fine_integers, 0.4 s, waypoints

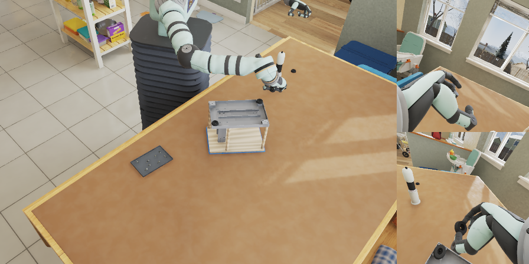R 540 -431 993, -25 33 -91, 94 30 -15, 13, tips 14 20 91, 14 55 92, 5 36 58. L 599 39 1079, 0 -94 -34, -100 0 0, 29, tips 13 -11 91, 13 -67 91, 5 -37 62. Base. Camera 521 -1576 1892, -17 67 -72, 97 25 1
53962,-43054,99324,-16440,-21763,-1614,1286,1370,2034,9057,1441,5518,9178,510,3643,5779,59939,3921,107853,14587,-14577,10228,2857,1278,-1078,9077,1333,-6736,9138,531,-3652,6219,0,0,0

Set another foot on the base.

53689,-51638,96799,-16389,-25683,-382,1044,1362,2143,8995,1531,5165,9018,507,3640,5843,59931,3922,107859,14585,-14573,10231,2834,1272,-1113,9063,1328,-6749,9139,533,-3653,6231,3,4,0
